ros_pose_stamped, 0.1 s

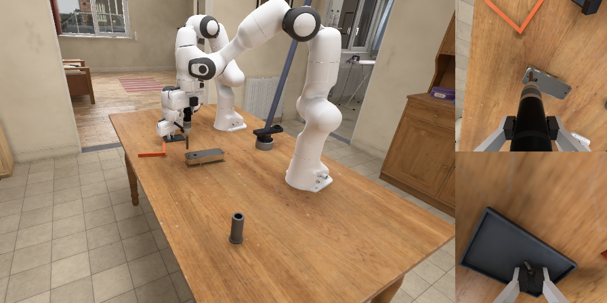R 451 -299 16, 0 0 -100, 84 54 0, 8. L 464 -11 251, 0 0 -100, -92 -38 0, 37. Camera 879 1028 630, -47 -76 -45, -87 50 6
right_pose: {position: {x: 0.4510, y: -0.2986, z: 0.0157}, orientation: {x: -0.477, y: -0.879, z: 0.000, w: 0.000}}
right_gripper: {position: 0.0082}
left_pose: {position: {x: 0.4637, y: -0.0108, z: 0.2510}, orientation: {x: -0.832, y: 0.555, z: 0.000, w: 0.000}}
left_gripper: {position: 0.0371}

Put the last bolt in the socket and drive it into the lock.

right_pose: {position: {x: 0.4507, y: -0.2985, z: 0.0155}, orientation: {x: -0.476, y: -0.879, z: -0.002, w: 0.001}}
right_gripper: {position: 0.0142}
left_pose: {position: {x: 0.4638, y: -0.0111, z: 0.2522}, orientation: {x: -0.832, y: 0.555, z: 0.000, w: 0.001}}
left_gripper: {position: 0.0271}
